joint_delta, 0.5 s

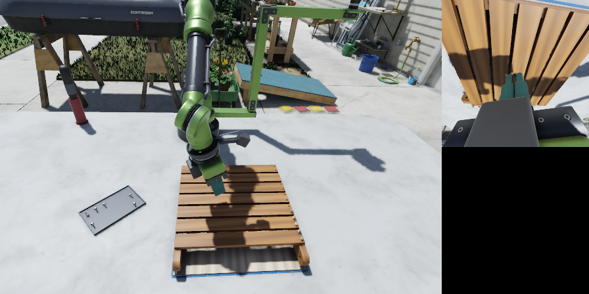R joints -5 28 -7 99 1 72 40, 417 53 109, -8 26 -96, -95 -30 0, 6. Camera 838 10 551, -80 8 -60, 7 100 5

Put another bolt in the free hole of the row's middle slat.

R317503515466322441567494
